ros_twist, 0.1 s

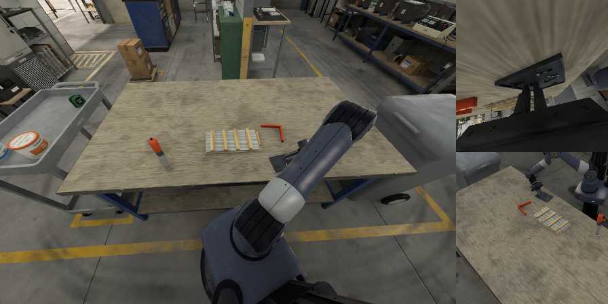R 301 -368 18, 33 69 -64, -90 43 0, 10. Base. Camera 8 121 688, 55 -25 -80, -42 -91 0

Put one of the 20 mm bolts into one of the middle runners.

twist: {linear: {x: 0.000, y: 0.004, z: 0.010}, angular: {x: 0.00, y: 0.00, z: 0.00}}
gripper: {position: 0.000}
cmd_vel: {linear: {x: 0.000, y: 0.000}, angular: {z: 0.00}}
